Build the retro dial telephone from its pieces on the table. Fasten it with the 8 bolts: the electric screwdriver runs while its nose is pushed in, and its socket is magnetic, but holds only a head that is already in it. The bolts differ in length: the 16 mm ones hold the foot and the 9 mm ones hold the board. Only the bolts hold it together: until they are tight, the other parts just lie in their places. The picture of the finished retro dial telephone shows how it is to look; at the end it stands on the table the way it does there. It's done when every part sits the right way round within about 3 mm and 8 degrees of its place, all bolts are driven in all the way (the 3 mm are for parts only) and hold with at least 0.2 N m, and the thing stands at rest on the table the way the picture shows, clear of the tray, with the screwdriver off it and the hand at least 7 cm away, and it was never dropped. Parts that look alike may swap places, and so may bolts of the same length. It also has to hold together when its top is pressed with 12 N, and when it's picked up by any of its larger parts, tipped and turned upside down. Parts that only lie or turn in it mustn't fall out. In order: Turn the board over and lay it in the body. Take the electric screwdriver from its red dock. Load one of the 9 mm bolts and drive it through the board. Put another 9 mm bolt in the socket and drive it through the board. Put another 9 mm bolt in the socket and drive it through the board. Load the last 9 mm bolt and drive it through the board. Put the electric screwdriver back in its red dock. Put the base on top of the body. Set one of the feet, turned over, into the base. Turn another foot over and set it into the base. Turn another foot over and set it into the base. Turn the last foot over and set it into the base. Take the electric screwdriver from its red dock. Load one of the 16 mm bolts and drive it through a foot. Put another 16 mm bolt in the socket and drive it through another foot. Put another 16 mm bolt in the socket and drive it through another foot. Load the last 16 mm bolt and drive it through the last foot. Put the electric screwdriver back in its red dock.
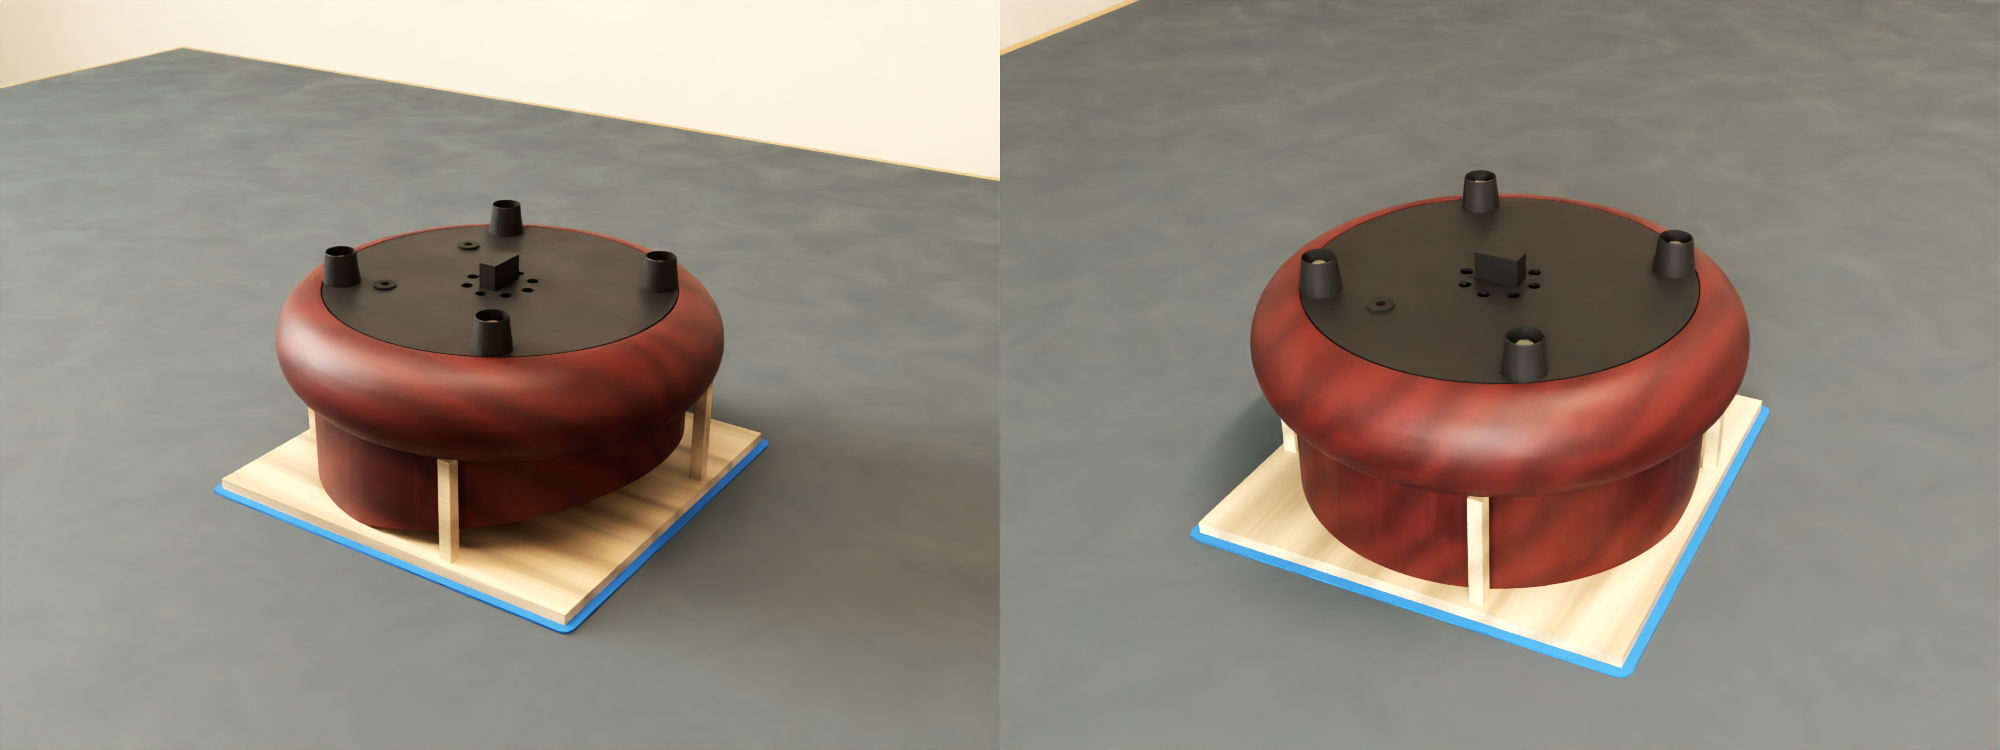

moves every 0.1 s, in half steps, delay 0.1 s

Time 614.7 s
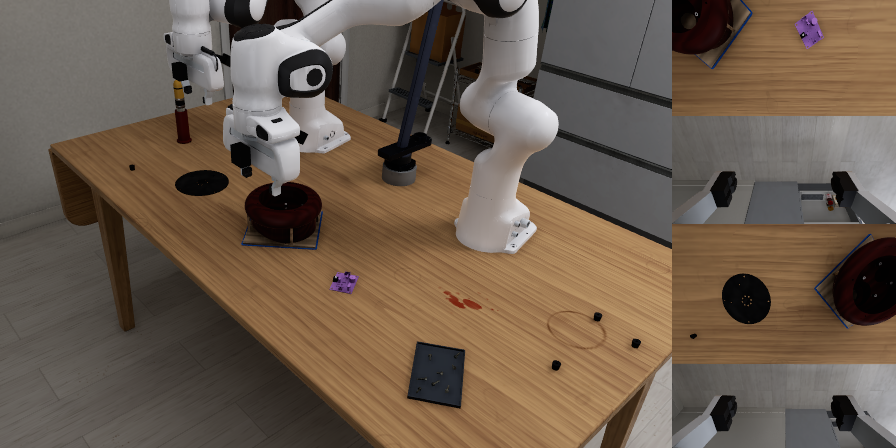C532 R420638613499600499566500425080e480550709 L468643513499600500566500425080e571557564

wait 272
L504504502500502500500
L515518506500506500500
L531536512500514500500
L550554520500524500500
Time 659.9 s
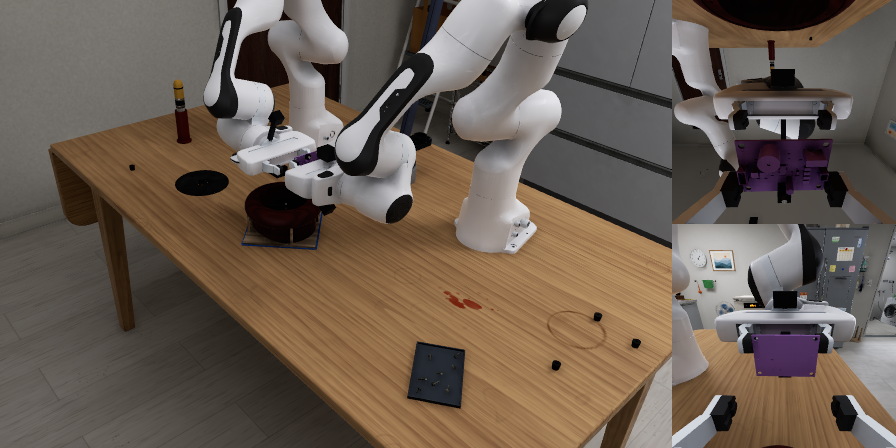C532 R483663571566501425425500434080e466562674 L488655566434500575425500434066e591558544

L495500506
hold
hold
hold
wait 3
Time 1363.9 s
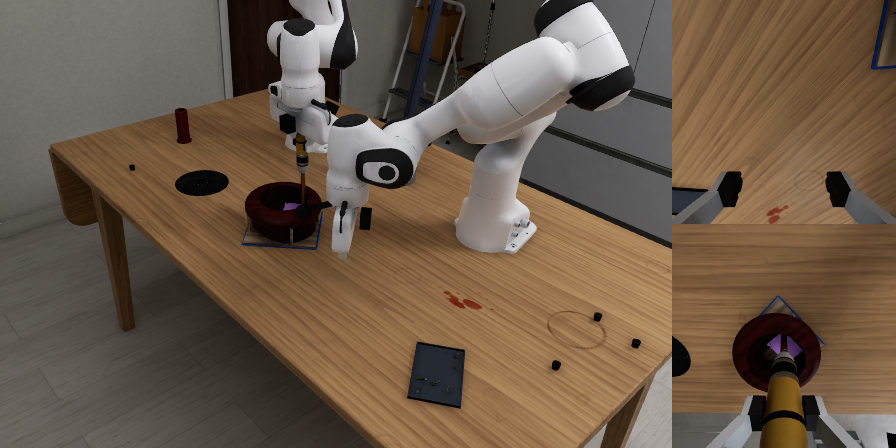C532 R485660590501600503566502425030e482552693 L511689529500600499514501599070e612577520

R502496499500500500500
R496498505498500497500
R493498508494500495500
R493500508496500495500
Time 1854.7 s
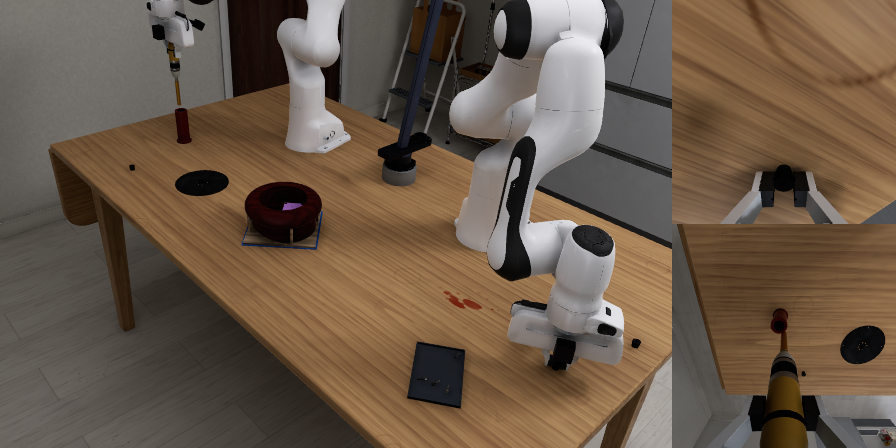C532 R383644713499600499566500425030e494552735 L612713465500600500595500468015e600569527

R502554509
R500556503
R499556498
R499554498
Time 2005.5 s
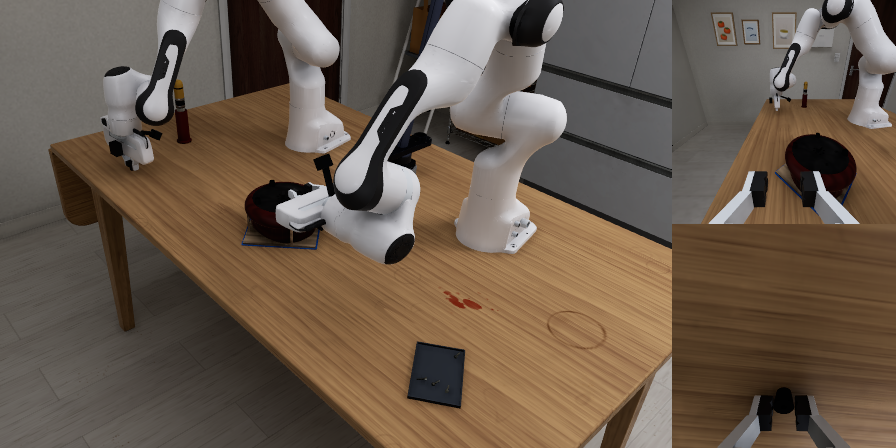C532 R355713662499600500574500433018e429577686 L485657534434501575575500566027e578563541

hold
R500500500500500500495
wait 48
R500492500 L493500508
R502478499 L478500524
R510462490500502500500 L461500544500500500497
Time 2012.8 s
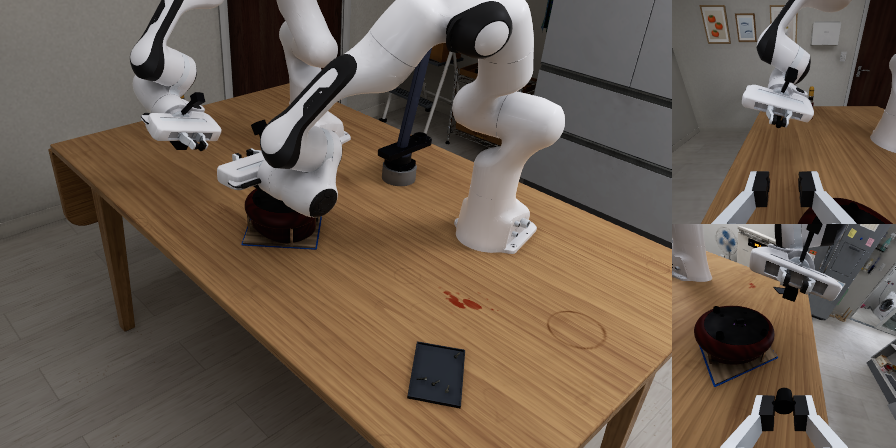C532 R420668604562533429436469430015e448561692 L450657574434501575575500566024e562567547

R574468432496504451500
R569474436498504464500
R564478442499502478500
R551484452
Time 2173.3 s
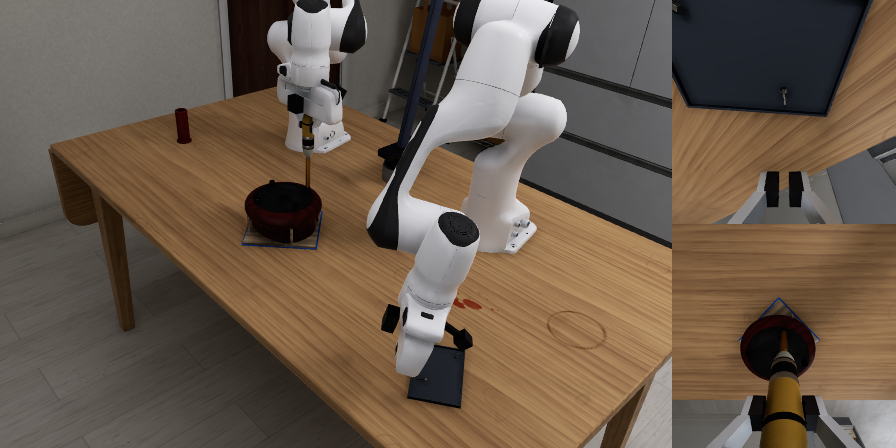C532 R488650594497600498566500425029e488550704 L535700457476597503486500401008e582570530

R500508500
hold
hold
hold
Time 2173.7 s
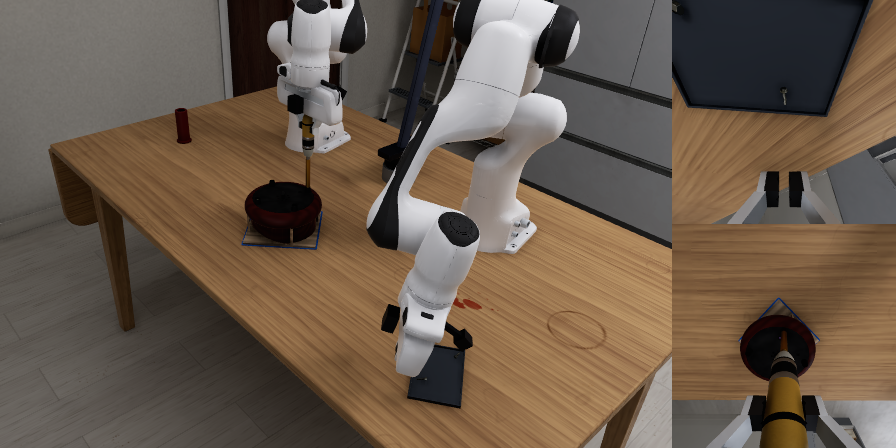C532 R488650594497600498566500425029e488550704 L535700457476597503486500401008e582570530

hold
R500508500
hold
R500508500 L510510497
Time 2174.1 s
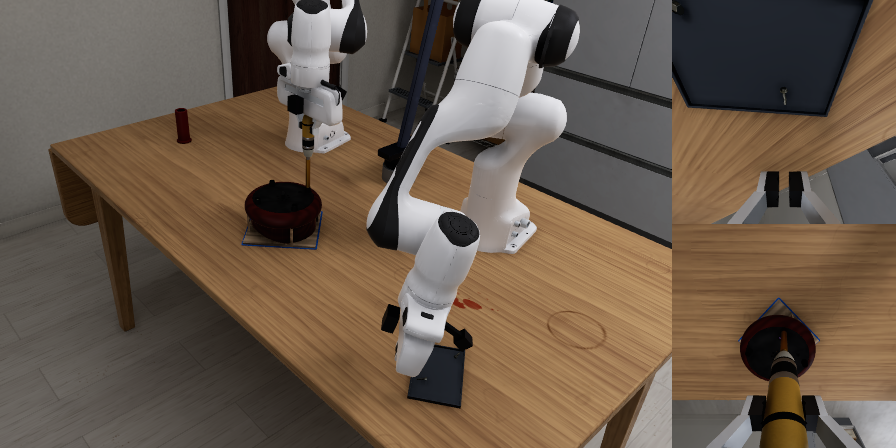C532 R488651594497600498566500425029e488550704 L535700457476597503486500401008e582570530

R500508500 L525524496
R500510500 L536536495
L538540497
L532536496
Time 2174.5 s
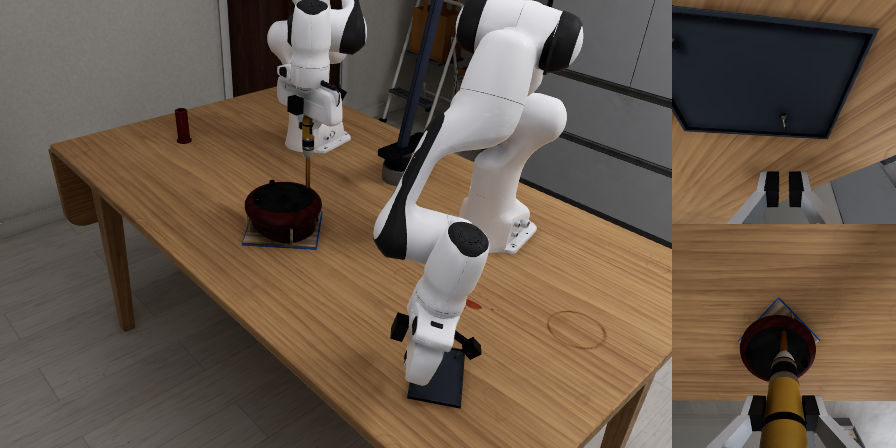C532 R488651594497600498566500425029e488550704 L540705456476597504486500401008e583572527

L522528496
R500510500 L510520497
L504518499
R500510500 L501514502
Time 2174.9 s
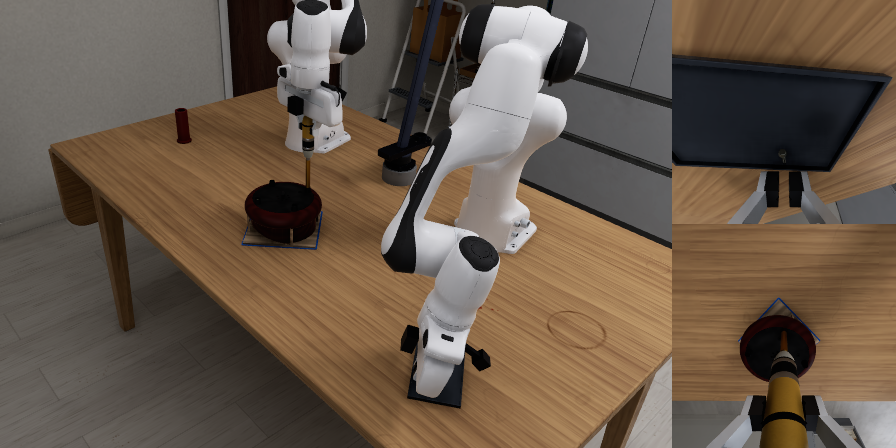C532 R488651594497600498566500425029e488550704 L544711456476597503486500401008e585575523

L500510500
R501510502 L500506500
hold
R500512500
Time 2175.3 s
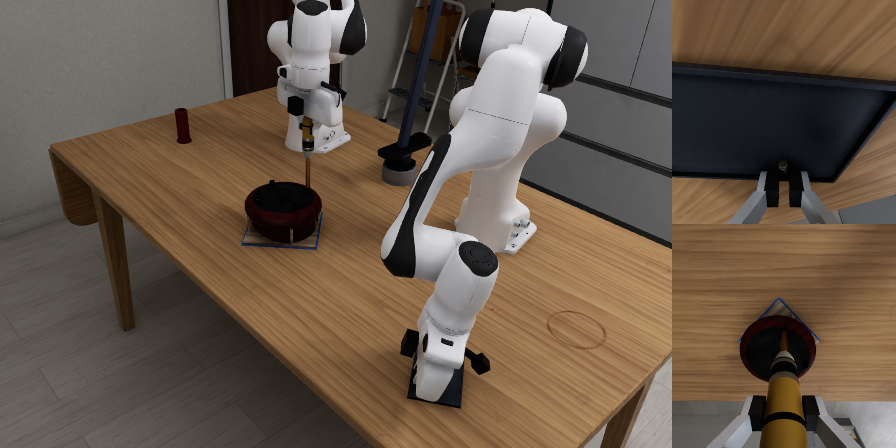C532 R488651594497600498566500425029e488550704 L544713456476597503486500401008e585576522

hold
hold
hold
hold
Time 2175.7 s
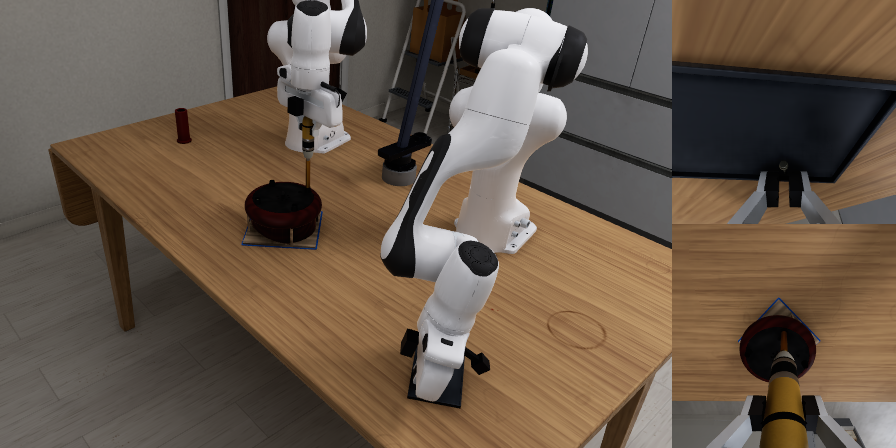C532 R488651594497600498566500425029e487550703 L544713456476597503486500401008e585576522

L500502500
R501512502
L500502500
L500502500
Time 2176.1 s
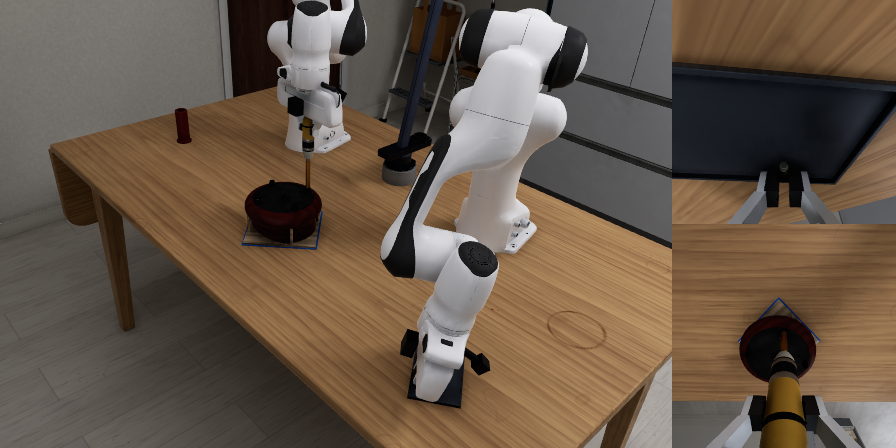C532 R488652594497600498566500425029e487550703 L544713456476597503486500401008e585576522

hold
hold
hold
hold
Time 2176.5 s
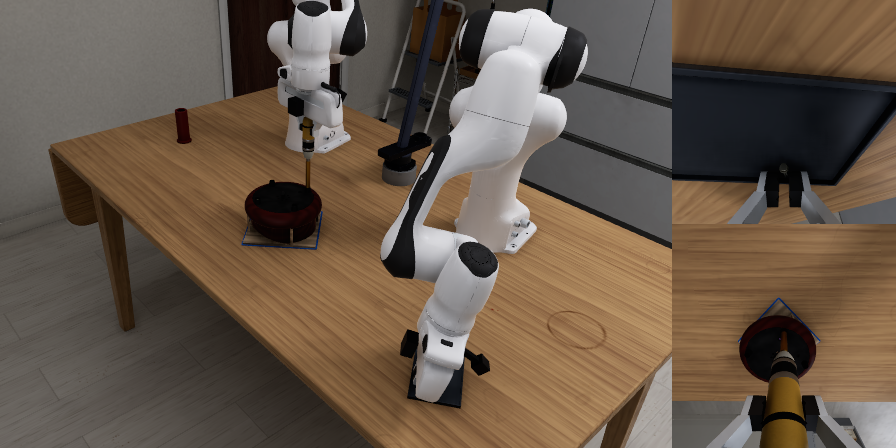C532 R488652594497600498566500425029e487550703 L544713456476597503486500401008e585577522

R500512500
hold
L500500500500500500492
hold
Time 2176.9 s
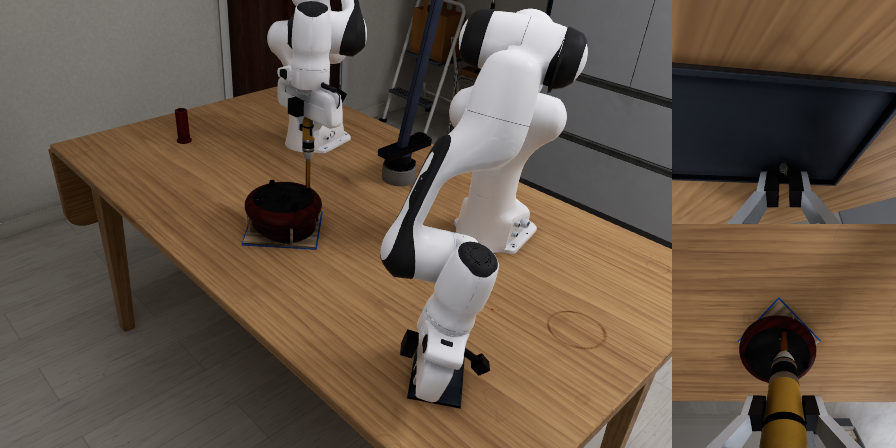C532 R488652594497600498566500425029e487550703 L544713456476597503486500401008e585577522

hold
hold
hold
R500512500
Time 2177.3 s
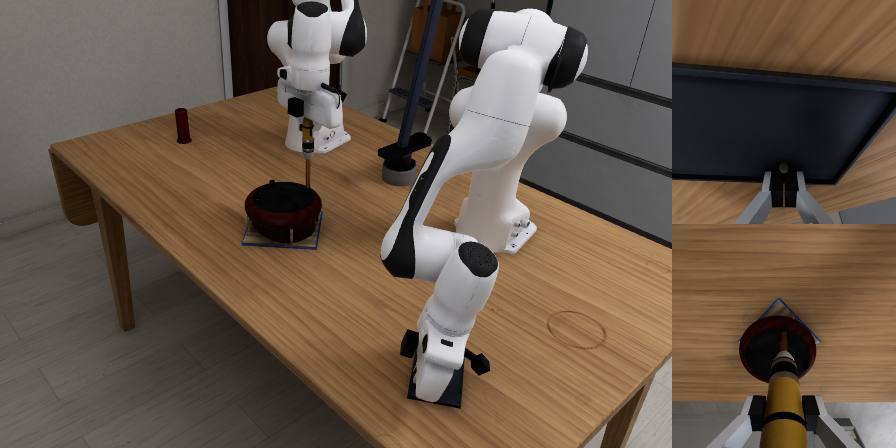C532 R488652594497600498566500425029e487550703 L544713456476597503486500401001e585577522

hold
hold
hold
hold
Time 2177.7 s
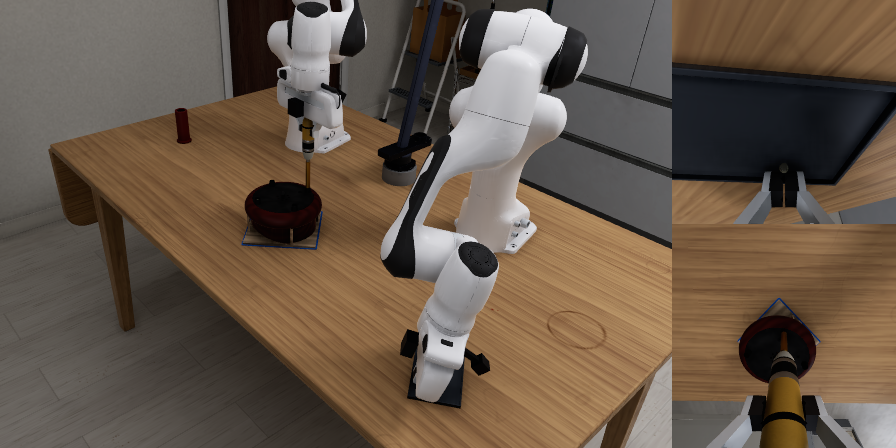C532 R488652594497600498567500426029e487550703 L544713456476597503486500401002e585577522

hold
hold
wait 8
R501510502
hold
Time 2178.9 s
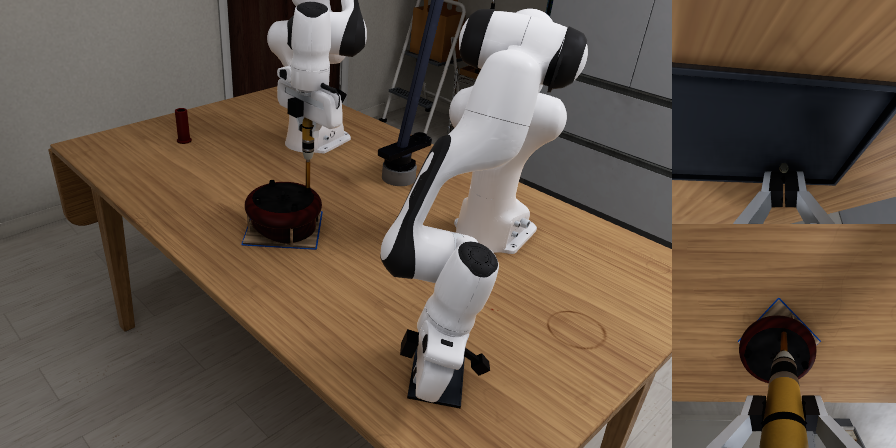C532 R488652594497600498566500425029e487550703 L544713456476597503486500401002e585577522

hold
hold
hold
hold
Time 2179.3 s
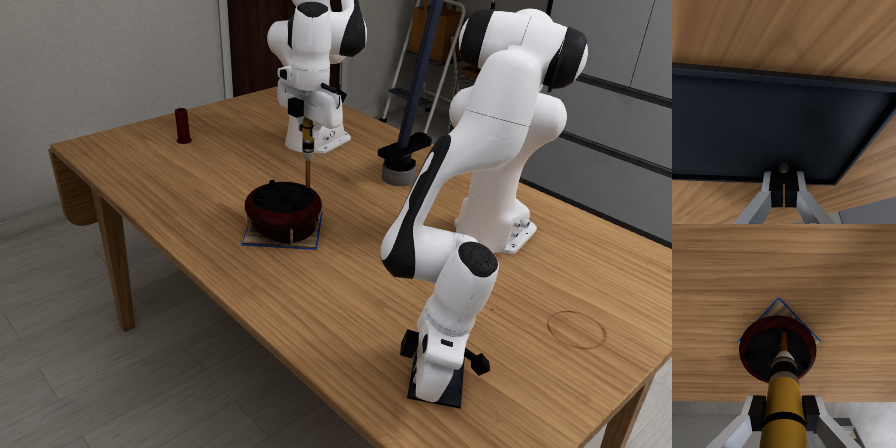C532 R488652594497600498566500425029e487550703 L544713456476597503486500401002e585577522

hold
hold
R500512500
hold
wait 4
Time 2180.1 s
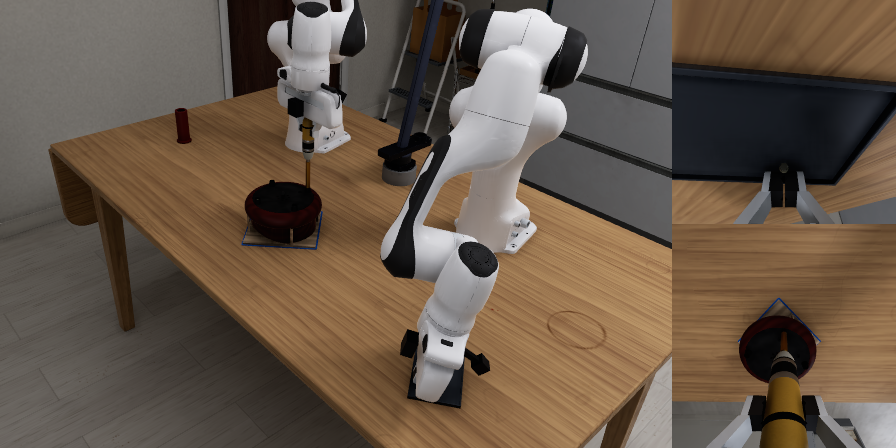C532 R488652594497600498566500425029e487550703 L544713456476597503486500401002e585577522

hold
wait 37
L500494500
L500478503
L496464511503496500500
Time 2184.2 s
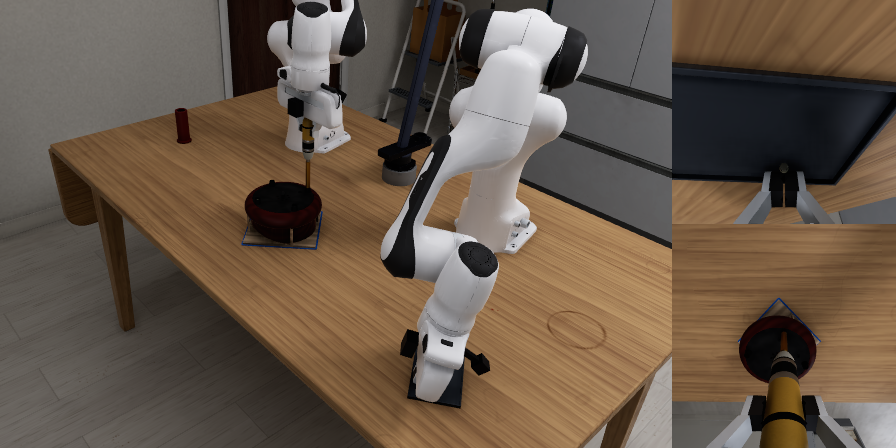C532 R488652594497600498566500425029e487550703 L544713456476597504486500401002e585576522

L489456528507488502500
L482454546518476504500
L476452561530458507500
L473452570543444508500
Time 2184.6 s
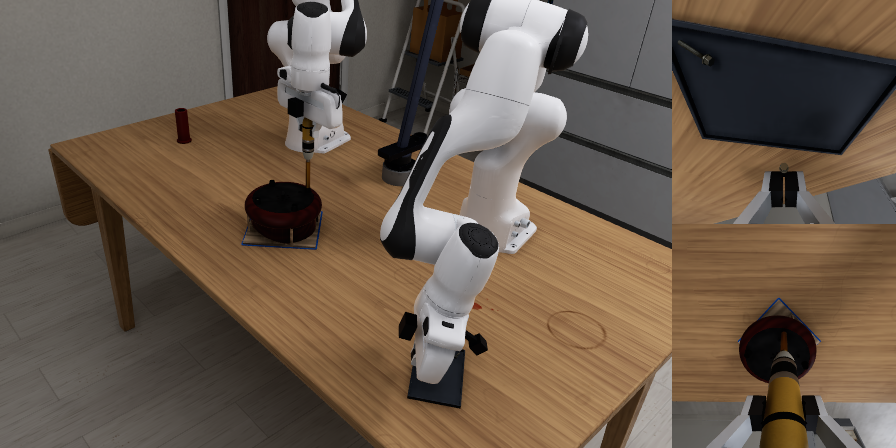C532 R488652594497600498566500425029e487550703 L542704461474596506496505400002e585570528

L470456577550438507500
L467460580555438504500
L465464584557440500500
L465464584558442497500
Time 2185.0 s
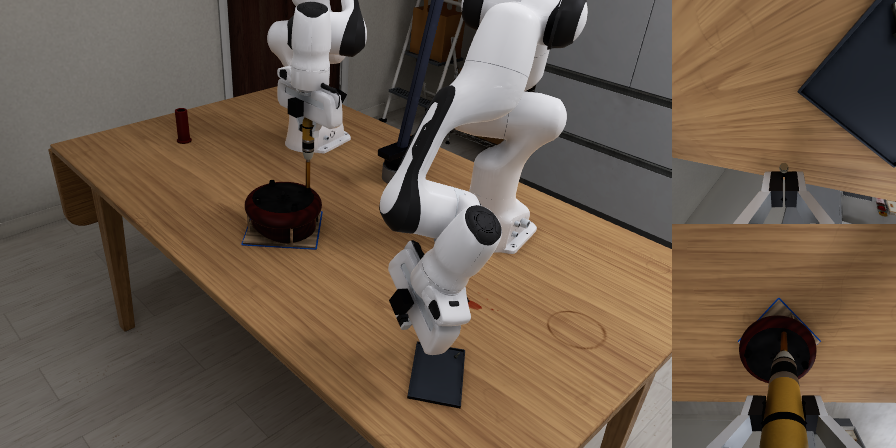C532 R488652594497600498566500425029e487550703 L536695477463590524536538415002e586563537

L466468585558444494500
L466470585561446492500
L466474585563448488500
L466474585565452486500
